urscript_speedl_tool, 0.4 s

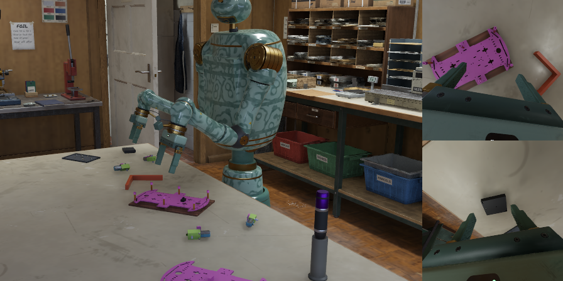R -375 562 2444, -32 94 -11, 33 0 -94, 78. L -160 504 1766, -30 94 -15, -48 -1 88, 110. Base. Camera 626, 0 23 97, 100 -1 0

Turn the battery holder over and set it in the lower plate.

speedl(in_tool([-0.020, 0.011, 0.052, 0.00, 0.52, 0.00]), a=5) # right
rq_move(74) # right
speedl(in_tool([0.000, 0.000, 0.000, 0.00, 0.00, 0.00]), a=5) # left
rq_move(0) # left
set_base([0.000, 0.000, 0.000])
